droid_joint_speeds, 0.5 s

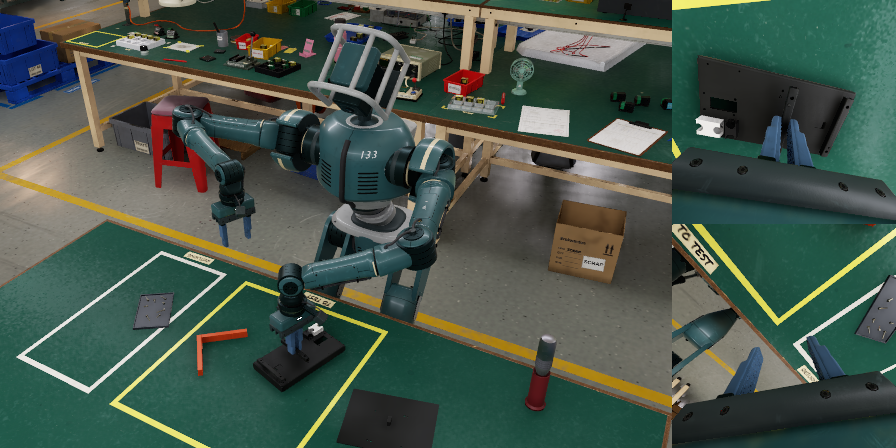R joints 113 68 -114 135 -85 83 -1, 320 -250 172, 0 0 -100, 91 -42 0, 60. L joints 84 17 -101 76 -93 77 132, 515 59 56, 0 0 -100, 95 -31 0, 10. Torso joints 355. Base. Camera 1550 766 1202, -74 -42 -53, -49 87 -1

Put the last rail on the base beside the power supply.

[0.00, 0.00, 0.00, 0.00, 0.00, 0.00, 0.00, 0.45, -0.02, 0.03, -0.02, 0.06, -0.03, -0.03, 0.04, 1.00, 0.000, 0.000, 0.000, 0.000]
